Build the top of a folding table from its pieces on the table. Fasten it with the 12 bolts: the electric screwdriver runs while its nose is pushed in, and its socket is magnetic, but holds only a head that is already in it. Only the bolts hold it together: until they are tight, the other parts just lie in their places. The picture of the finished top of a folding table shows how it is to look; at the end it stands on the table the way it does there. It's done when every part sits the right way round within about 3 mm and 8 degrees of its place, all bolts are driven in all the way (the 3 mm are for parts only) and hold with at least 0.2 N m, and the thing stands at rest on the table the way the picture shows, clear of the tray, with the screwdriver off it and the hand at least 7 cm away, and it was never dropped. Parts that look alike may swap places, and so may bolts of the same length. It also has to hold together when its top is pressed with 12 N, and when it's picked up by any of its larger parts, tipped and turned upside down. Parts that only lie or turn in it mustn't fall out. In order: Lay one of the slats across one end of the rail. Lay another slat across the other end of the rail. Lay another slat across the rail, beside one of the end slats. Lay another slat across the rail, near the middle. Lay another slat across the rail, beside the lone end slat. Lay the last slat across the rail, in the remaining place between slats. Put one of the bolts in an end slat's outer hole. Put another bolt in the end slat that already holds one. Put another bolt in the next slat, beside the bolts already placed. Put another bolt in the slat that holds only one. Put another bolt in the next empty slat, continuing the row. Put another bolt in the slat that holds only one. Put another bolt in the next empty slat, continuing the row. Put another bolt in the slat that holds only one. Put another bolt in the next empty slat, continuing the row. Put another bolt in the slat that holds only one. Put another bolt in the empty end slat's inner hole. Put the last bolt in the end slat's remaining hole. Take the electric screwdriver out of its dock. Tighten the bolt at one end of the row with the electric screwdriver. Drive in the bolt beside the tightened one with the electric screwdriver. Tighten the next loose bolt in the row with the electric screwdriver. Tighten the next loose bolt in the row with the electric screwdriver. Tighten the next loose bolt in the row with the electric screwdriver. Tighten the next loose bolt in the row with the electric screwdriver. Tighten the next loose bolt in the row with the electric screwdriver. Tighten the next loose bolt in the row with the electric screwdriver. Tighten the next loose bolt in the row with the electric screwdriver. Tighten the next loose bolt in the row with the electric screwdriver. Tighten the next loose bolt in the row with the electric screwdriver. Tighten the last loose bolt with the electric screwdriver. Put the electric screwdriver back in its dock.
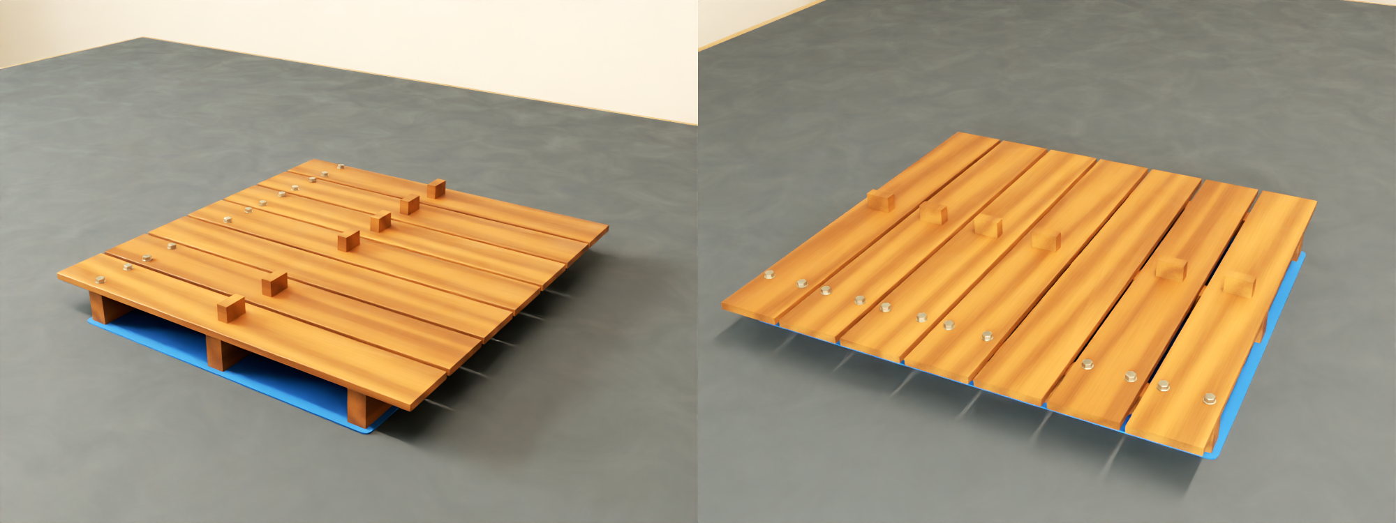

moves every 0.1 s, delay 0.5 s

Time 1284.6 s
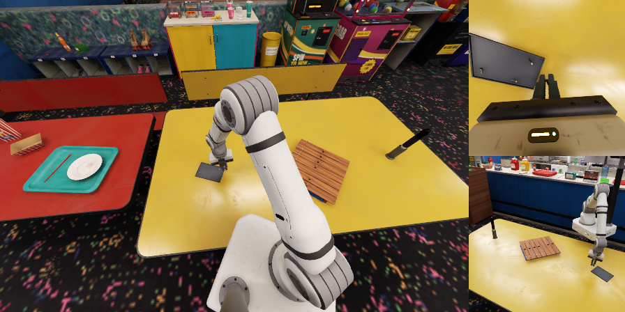C555 R491681362517598495598483508006e508549319 E522555

R545493502514520484500
R545494502515519484500
R545495502516518484500
R545495502517518484500
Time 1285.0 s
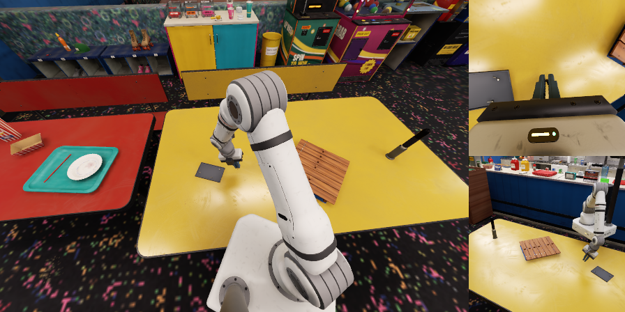C555 R508677362539592499589462475006e510547319 E522555

R544496503518517484500
R543496503519516485500
R542497502520515485500
R542498501521514485500
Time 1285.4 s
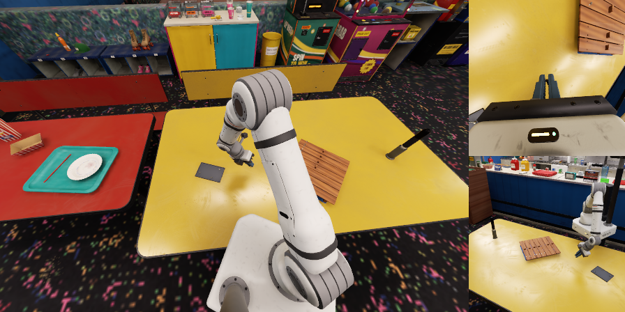C555 R526675363559581503568453444006e513548321 E522555

R543499501522513485500
R544499502523512485500
R544501501523510486500
R543504501522509487500
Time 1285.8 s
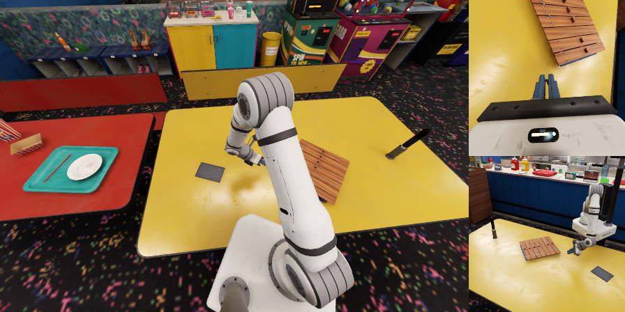C555 R544673364575566505541459419006e516552326 E522555

R539507501521508488500
R533510502519506489500
R523512501514503492500
R514513501508502495500
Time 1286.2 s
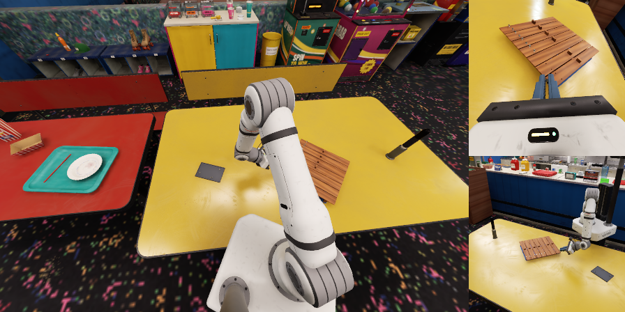C555 R561673364588546508518482403006e521560334 E522555

R506511500
R502508500
R500504499
hold
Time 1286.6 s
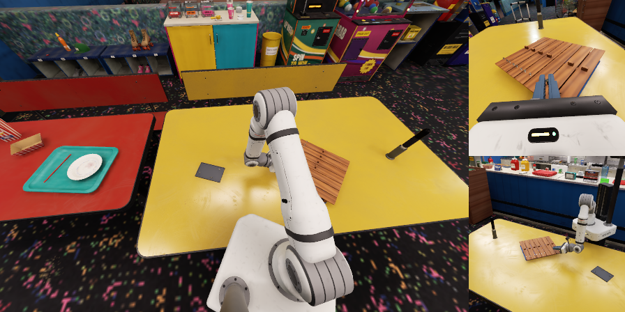C555 R576677365595529509507508401006e527571341 E522555

hold
R500500500
hold
hold
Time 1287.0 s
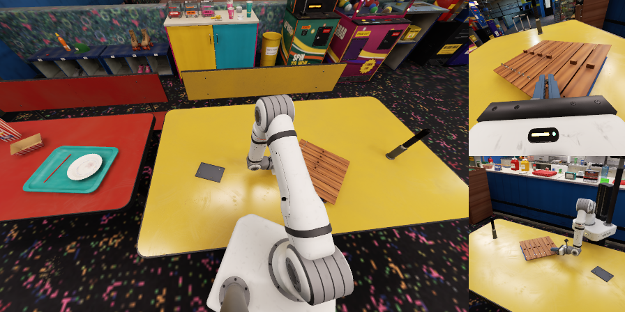C555 R579681365596526509506512401006e528575343 E522555

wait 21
R500501502501500500500
R500502504
R500503505
R500504503
R500503501
R500502501
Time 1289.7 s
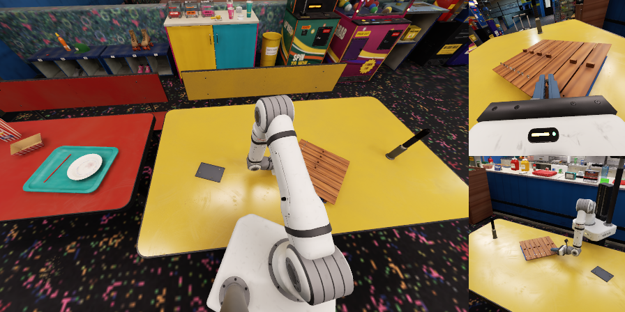C555 R579682365596526509506512401006e528576343 E522555

hold
R499501500
hold
R499501498
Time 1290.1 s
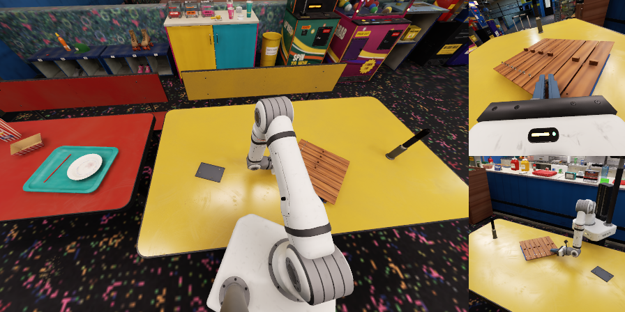C555 R579683366596526509506513401006e528577344 E522555

R500501498
R501501498
hold
R502500499
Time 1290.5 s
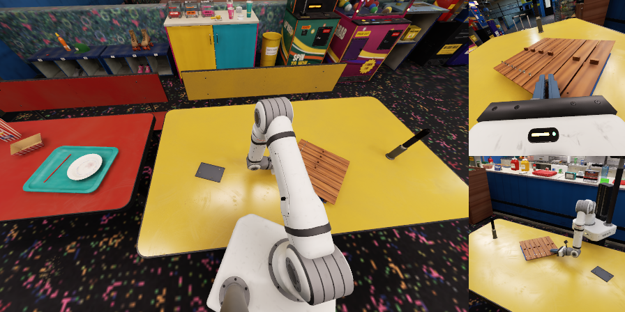C554 R578683367596525509506513401006e528578344 E522555

R502500500
hold
R500501501
R500501502
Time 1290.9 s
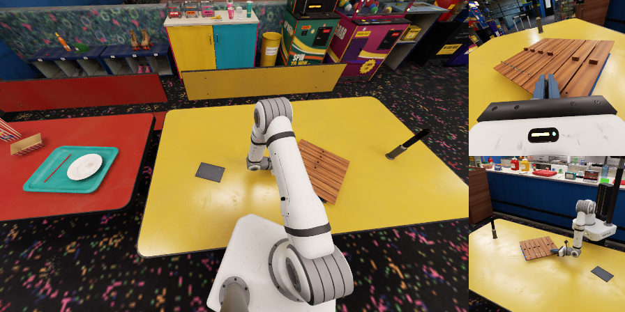C554 R578683366596525510506513401006e528578344 E522555

hold
R499501500
hold
hold
